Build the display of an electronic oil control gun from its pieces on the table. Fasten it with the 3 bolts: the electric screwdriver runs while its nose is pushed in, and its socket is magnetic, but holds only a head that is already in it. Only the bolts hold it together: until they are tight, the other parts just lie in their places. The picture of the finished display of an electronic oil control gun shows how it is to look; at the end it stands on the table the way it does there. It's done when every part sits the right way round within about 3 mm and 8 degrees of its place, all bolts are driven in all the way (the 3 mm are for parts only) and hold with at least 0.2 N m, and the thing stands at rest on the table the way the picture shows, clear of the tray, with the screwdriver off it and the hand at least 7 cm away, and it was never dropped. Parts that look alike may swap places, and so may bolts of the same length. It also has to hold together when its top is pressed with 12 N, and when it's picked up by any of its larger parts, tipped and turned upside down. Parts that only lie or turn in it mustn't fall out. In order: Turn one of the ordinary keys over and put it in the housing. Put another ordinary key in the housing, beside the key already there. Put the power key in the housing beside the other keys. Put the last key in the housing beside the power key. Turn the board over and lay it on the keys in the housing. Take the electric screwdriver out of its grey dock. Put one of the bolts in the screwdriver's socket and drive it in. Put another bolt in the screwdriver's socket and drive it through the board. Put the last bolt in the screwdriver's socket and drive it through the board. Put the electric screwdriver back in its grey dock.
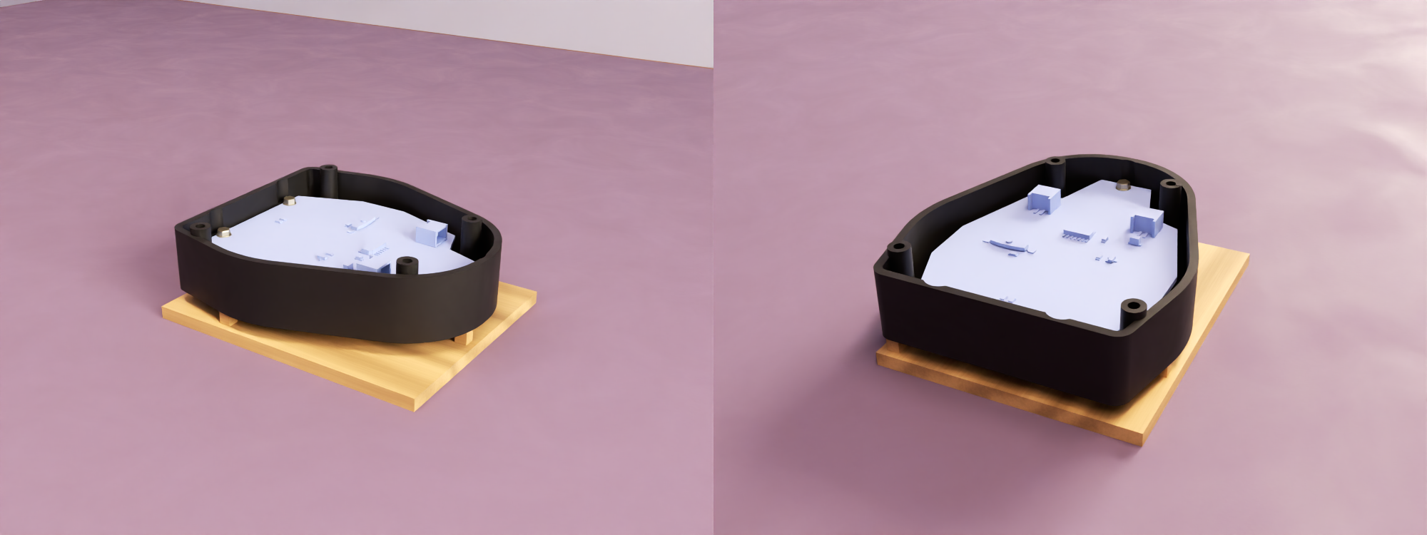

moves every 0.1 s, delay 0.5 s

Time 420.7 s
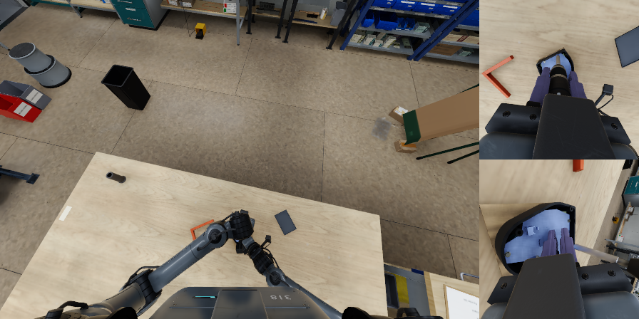C568 R499730243453569554463428559009e587639176 L504694256504599511596499472031e425648204 E500569

L500499501
hold
hold
hold
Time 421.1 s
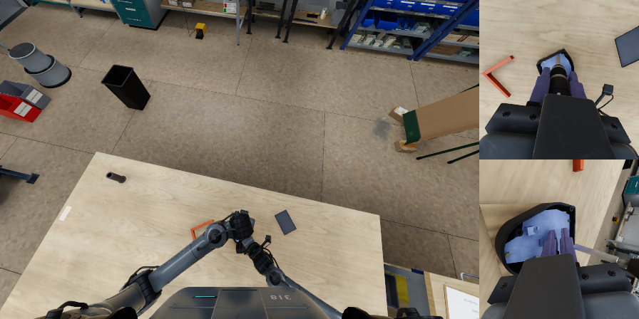C568 R499730243453569554463428559009e587639176 L504694256504599511596499472031e425648204 E500569

L500500501
hold
hold
hold
hold
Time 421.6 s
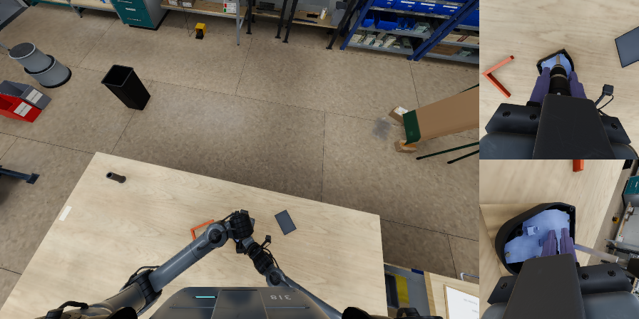C568 R499730243453569555463428559010e587639176 L504694256504599511596499472031e426648204 E500569

hold
hold
hold
hold
